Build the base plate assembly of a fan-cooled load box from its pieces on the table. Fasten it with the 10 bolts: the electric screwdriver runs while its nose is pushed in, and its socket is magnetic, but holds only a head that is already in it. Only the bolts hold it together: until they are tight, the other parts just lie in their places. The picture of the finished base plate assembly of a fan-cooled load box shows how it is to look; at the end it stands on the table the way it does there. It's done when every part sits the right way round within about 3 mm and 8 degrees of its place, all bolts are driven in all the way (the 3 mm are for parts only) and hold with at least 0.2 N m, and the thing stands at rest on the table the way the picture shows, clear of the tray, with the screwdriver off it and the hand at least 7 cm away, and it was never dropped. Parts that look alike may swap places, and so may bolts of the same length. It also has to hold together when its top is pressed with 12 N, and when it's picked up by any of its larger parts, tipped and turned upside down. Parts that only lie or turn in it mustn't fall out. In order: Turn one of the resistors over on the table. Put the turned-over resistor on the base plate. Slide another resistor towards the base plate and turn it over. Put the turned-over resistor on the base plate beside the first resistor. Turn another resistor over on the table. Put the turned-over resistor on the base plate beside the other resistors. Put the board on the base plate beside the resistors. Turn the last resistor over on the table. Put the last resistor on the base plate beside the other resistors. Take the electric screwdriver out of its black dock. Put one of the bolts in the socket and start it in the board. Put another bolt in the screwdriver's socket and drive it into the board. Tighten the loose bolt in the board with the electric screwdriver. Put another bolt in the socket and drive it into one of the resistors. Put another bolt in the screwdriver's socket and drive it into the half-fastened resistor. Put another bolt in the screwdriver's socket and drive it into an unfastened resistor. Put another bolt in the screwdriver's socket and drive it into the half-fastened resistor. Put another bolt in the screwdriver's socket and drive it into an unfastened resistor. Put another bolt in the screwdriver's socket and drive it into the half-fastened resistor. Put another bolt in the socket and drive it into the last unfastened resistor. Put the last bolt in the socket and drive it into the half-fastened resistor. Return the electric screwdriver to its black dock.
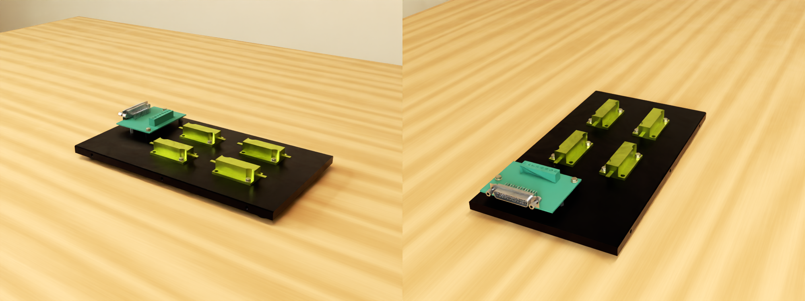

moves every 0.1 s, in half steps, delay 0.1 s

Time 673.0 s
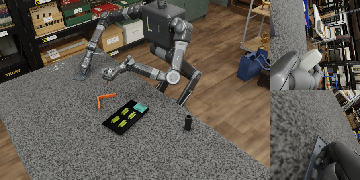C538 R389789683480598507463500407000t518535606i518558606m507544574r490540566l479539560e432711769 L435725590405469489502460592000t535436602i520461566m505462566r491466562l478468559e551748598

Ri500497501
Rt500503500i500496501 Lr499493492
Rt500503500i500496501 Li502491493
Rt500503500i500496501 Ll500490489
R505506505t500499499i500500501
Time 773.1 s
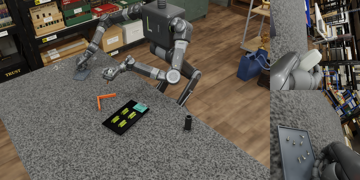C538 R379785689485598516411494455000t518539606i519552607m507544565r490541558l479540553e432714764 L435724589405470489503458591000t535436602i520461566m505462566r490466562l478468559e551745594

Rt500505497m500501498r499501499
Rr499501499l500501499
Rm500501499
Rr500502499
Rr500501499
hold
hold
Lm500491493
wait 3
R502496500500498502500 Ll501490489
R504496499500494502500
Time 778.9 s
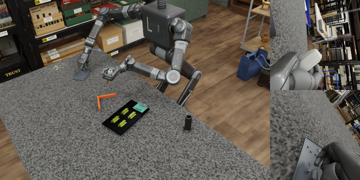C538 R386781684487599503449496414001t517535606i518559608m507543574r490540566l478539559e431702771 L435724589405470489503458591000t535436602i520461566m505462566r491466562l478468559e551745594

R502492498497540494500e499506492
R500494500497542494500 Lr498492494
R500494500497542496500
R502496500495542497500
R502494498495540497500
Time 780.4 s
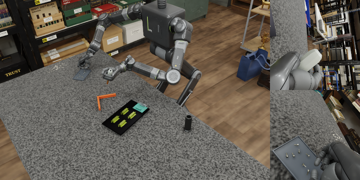C538 R387779684497600497400497504001t517535606i518559608m507543574r490540566l478539559e429711761 L435724589405470489503458591000t535436602i520461566m505462566r491466562l478467559e551745594

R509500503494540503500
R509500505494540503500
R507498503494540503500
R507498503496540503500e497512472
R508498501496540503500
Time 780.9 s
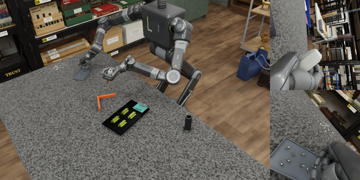C538 R388779684493600494408496539001t517535606i518559608m507543574r490540566l478539559e429716755 L435724589405470489503458591000t535436602i520461566m506462566r491466562l478468559e551745594

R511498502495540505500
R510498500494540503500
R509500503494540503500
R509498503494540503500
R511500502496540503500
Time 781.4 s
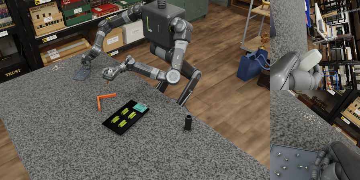C538 R389779685488599492427496568001t517535606i518559608m507543574r490540566l478539559e429720748 L435724589405470489503458591000t535436602i520461566m506462566r491466562l478468559e551745594

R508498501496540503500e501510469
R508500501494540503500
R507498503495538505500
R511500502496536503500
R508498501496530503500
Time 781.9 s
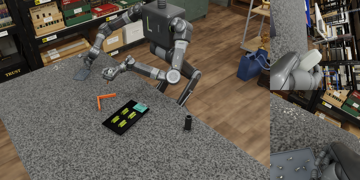C538 R391780685482598493455498589001t517535606i518559608m507543574r490540566l478539559e430723742 L435724589405470489503458591000t535436602i520461566m506462566r491466562l478468559e551745594

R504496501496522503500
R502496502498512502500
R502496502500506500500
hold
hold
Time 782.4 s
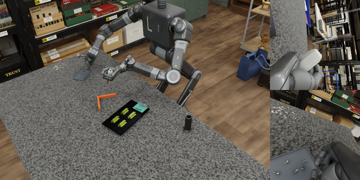C538 R391780686481598494468499595001t517535606i518559608m507543574r490540566l478539559e431725739 L435724589405470489503458591000t535436602i520461566m506462566r491466562l478468559e551745594

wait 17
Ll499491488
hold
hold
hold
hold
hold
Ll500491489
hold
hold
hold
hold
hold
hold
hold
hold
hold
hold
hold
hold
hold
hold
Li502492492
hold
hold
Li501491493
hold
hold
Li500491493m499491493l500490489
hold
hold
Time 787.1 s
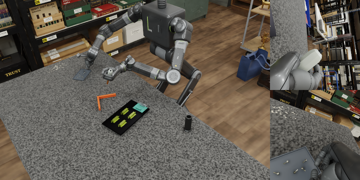C538 R391780686481598494468499595001t517535606i518559608m507543574r490540566l478539559e431725739 L435724589405470489503458591000t535436602i520461566m505462566r491466562l478468559e551745594

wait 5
Lr499492494
hold
hold
Lm500491493
hold
hold
R502496500
R502488500500498500500 Ll500491488
R500480500500496500500 Lr499493493
R498480500500486500500
R498488498500476500500
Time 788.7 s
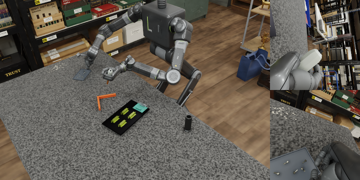C538 R391778686481598494467499594001t517535606i518559608m507543574r490540566l478539559e431725739 L435724589405470489503458591000t535436602i520461566m505462566r490466562l478468559e551745594

R496494499500468500500e492484528
R492496501500464500500 Li501491493
R492496501500462500500
R494496501498460500500
R494496501498460502500 Lm500491493
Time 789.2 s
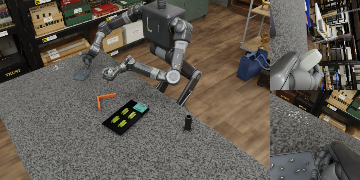C538 R389777685483598489443500582001t517535606i518559608m507543574r490540566l478539559e429721746 L435724589405470489503458591000t535436602i520461566m505462566r490466562l478468559e551745594

R496498501500462502500
R496498499500462500500
R494498499500462500500
R492496499500460500500e502478534 Ll499491489
R494496499500460500500
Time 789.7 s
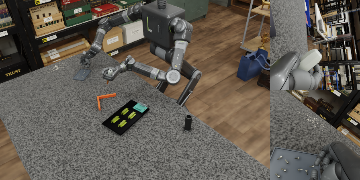C538 R388777685488598484419499558001t517535606i518559608m507543574r490540566l478539559e430718755 L435724589405470489503458591000t535436602i520461566m505462566r490466562l478468559e551745594

R494496499498462500500 Lr500492493
R494498499498462500500
R494496501500462500500
R494496501500460500500
R494496499500460500500 Ll500491489
